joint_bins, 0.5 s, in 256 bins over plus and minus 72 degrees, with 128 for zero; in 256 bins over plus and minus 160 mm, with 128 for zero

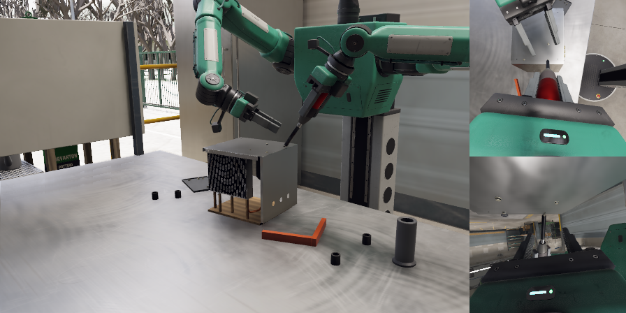R joints 119 3 -147 89 -149 -60 -130, 508 87 242, -51 70 -50, -79 -61 -4, 60. L joints 94 65 -87 127 -77 61 150, 478 178 287, 14 -54 -83, -99 -5 -14, 34. Torso joints 622. Camera 1343 864 438, -64 -73 -24, -75 67 -3

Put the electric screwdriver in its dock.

128 128 128 128 128 128 128 139 131 122 128 127 126 135 134 56 128
